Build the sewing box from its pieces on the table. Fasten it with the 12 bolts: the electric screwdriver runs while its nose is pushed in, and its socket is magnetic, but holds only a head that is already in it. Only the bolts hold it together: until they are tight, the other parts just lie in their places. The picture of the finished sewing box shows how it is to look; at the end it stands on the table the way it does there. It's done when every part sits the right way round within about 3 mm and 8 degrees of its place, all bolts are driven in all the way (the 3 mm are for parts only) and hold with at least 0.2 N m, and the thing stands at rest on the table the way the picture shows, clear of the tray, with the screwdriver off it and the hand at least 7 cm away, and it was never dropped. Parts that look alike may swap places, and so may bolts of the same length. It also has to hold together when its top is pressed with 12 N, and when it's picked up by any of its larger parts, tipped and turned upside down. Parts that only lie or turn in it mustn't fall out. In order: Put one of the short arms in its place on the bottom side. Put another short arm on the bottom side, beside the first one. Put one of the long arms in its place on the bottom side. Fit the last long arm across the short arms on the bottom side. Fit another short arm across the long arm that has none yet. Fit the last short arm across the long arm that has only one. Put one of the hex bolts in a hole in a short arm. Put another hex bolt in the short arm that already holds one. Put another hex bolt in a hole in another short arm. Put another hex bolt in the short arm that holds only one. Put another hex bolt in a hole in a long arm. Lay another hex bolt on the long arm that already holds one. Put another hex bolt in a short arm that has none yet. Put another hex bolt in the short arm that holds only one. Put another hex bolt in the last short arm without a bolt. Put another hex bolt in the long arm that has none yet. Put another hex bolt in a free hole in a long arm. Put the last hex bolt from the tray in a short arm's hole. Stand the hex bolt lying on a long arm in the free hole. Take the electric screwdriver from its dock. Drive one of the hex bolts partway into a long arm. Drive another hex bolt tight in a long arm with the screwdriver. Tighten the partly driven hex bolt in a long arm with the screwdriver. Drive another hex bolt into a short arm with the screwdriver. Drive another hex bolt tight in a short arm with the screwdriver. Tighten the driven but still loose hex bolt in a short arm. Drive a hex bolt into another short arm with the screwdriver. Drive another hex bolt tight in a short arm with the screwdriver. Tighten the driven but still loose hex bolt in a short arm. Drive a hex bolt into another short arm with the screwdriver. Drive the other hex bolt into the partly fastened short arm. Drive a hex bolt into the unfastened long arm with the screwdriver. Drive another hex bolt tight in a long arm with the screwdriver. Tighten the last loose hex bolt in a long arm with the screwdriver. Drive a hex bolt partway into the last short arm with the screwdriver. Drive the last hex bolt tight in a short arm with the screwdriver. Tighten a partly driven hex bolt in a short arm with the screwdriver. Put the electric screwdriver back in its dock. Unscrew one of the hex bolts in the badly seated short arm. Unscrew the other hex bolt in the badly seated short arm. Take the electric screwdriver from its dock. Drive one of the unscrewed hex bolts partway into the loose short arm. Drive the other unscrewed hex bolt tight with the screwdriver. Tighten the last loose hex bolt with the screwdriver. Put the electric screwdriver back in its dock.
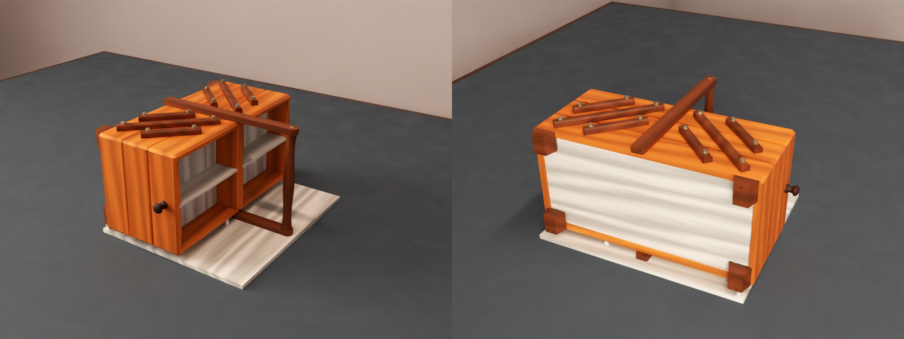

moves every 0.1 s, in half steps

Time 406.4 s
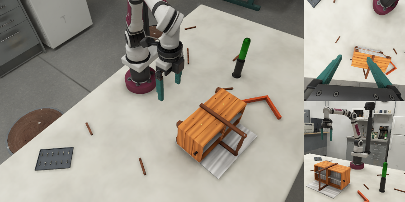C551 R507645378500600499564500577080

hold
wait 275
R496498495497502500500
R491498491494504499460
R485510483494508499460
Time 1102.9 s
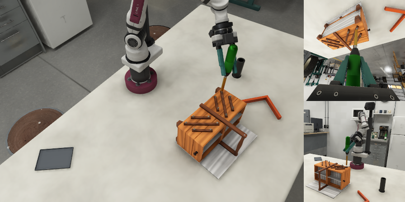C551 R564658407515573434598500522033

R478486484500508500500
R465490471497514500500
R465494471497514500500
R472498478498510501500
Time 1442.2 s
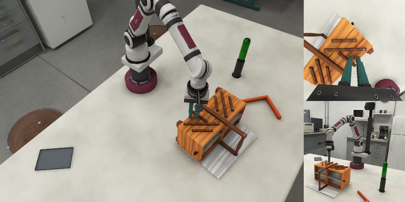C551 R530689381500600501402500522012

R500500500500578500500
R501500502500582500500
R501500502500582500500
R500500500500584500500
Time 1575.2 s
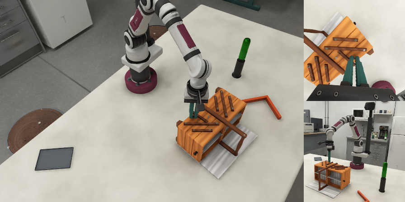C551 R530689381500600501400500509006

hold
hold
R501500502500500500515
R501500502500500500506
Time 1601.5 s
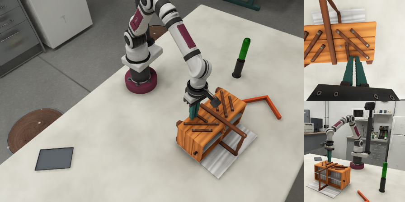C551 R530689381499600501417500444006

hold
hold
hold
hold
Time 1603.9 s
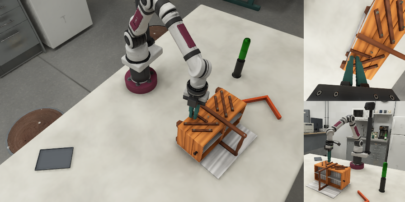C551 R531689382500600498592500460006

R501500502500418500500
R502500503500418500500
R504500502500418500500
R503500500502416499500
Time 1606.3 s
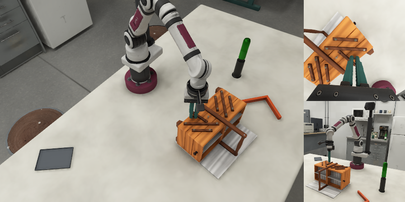C551 R530689381500600501400500509006

hold
R500502500500502500514
R500502500500502500506
hold
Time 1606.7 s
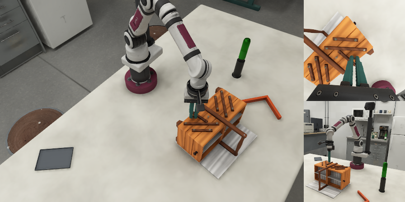C551 R530689381500600501400500509010

hold
R500500500
hold
hold
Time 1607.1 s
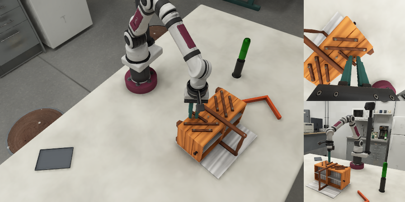C551 R530689381500600501400500509012

hold
hold
hold
R500500500500510500500
R500500500500540500500
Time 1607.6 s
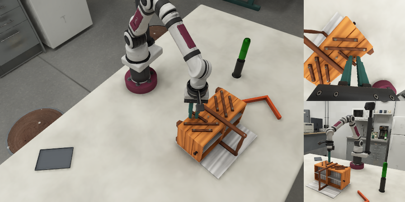C551 R530689381500600501401500510012

R500502500500570500500
R500500500500582500500
R500500500500584500500
R500498500500582500500
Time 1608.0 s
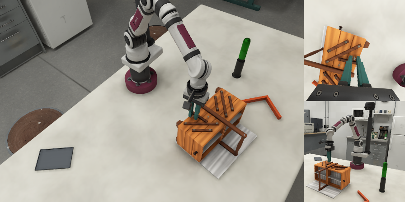C551 R530689381501600501422500563012

R500498503500584500500
R500498503500584500500
R500500500500582500500
R502500499501582502500
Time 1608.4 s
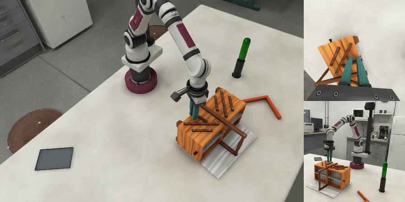C551 R530689382501600500473501596012

R502500499501584502500
R500500500500584500500
R500502500500584500500
R500500500500582500500
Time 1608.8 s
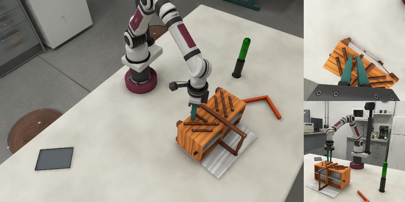C551 R530689382501600499535501594012

R500500500500582500500
R500500500500582500500
R500500500502582499500
R500500500502582499500
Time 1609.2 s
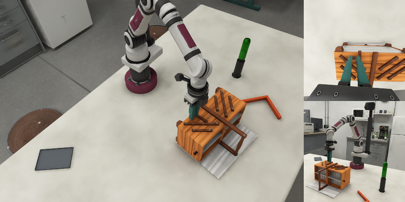C551 R530689382501600499583500556012

R500500500500584500500
R500500500500584500500
R500500500500584500500
R500500500500582500500
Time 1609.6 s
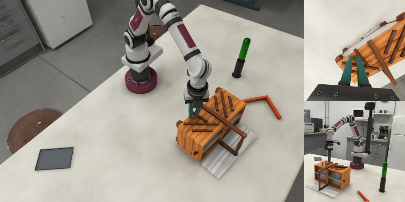C551 R531689382500600499600500497012

R500500500500582500500
R499500498500584500500
R499500498500584500500
R500500500500584500500
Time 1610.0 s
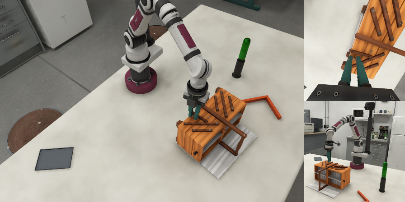C551 R531689382499600499580500440012

R500500500500582500500
R500500500500582500500
R500500500499582498500
R500500500499584498500
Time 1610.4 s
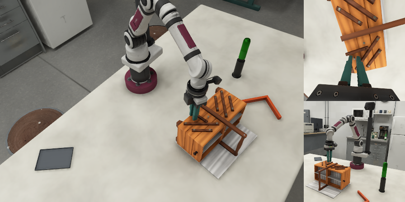C551 R531689382499600499530499405012

R500500500500584500500
R500498500500584500500
R500498500500582500500
R500500500500582500500
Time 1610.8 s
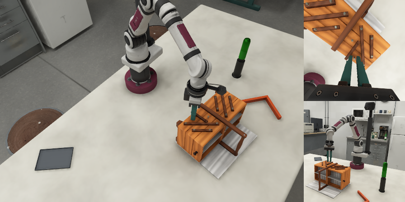C551 R531689381499600500469499405012

R500502500500582500500
R500502500500584500500
R500500500500574500500
R500500500500542500500
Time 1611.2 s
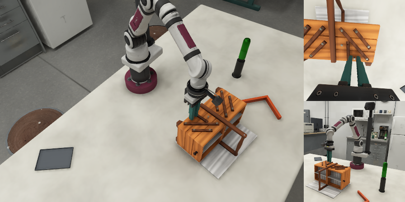C551 R530689381499600500421499439012

hold
hold
hold
hold
hold
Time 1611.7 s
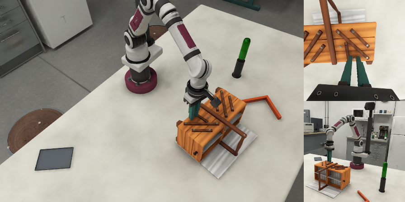C551 R530689381499600500418499443012

hold
hold
hold
hold
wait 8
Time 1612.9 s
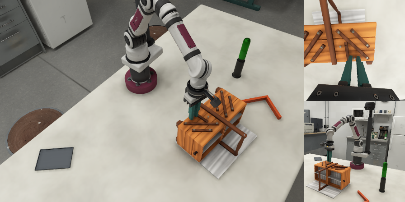C551 R530689381499600500418499443012

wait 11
R498498501
hold
hold
hold
hold
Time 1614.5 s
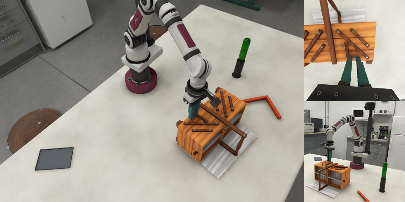C551 R530689381499600500418499443012

hold
hold
hold
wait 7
R500500500500500500494
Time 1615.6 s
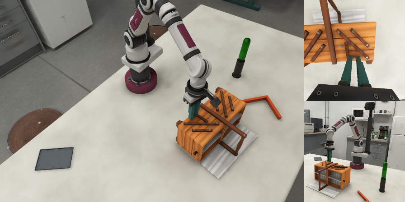C551 R530689381499600500418499443012

hold
hold
R500500500500500500497
hold
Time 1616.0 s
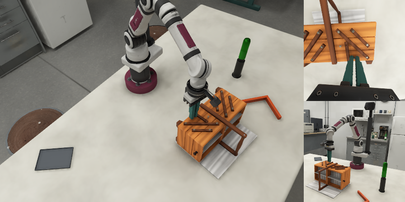C551 R530689381499600500418499443006

hold
hold
hold
hold
hold
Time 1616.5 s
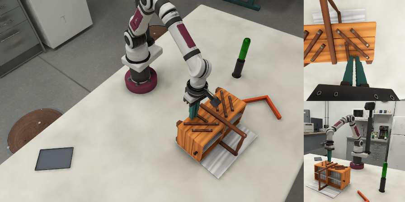C551 R530689381499600500418499443006

hold
hold
R500500500500480500500
R500500500500446500500
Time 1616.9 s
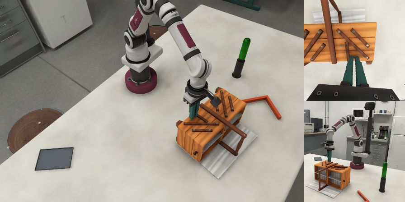C551 R530689381499600500421499439006

R500500500500424500500
R500500500500416500500
R500500500500416500500
R500500500500416500500
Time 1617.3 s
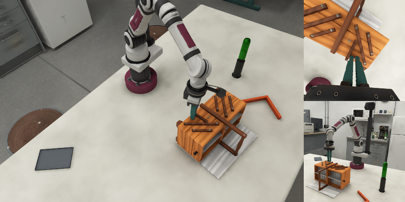C551 R530689381499600499469499405006

R500500500500418500500
R500500500500418500500
R500500500500418500500
R500498500500416500500
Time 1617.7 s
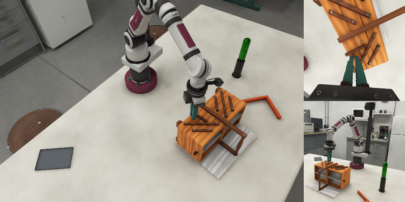C551 R531689381499600499522499403006

R500500500500416500500
R500500500500418500500
R501500502501418502500
R500500503501416502500
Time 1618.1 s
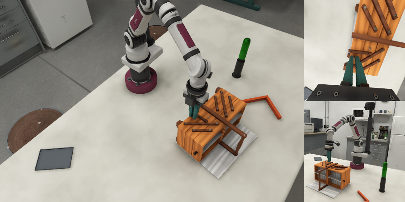C551 R531689382499600498580499439006

R500500503500416500500
R501500502500418500500
R501498502501418502500
R500498500501416502500
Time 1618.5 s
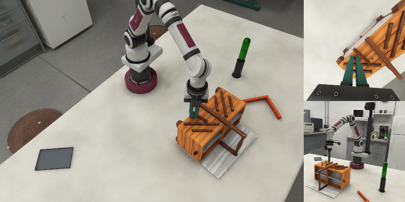C551 R531689382500600498600500497006

R500498500500416500500
R500500500500416500500
R500500500500418500500
R500500500501418502500
